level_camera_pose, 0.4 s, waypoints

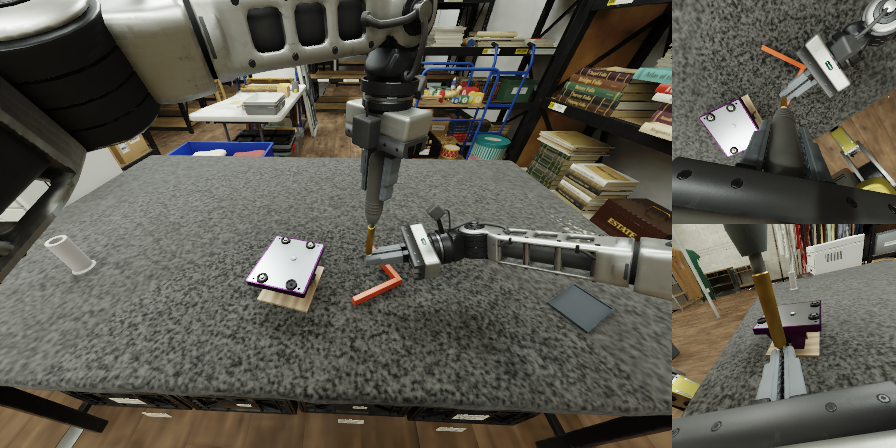R 76 363 328, -98 21 -2, -2 -2 100, 4. L 66 191 326, 1 100 1, 61 0 -79, 32. Base. Camera 471, 0 64 77, 100 0 0
R519591332402521498498498600004 L517548332501600501561500421032 B500500500

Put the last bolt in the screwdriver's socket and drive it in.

R519590332402520498498501600000 L516549332500600500561500421000
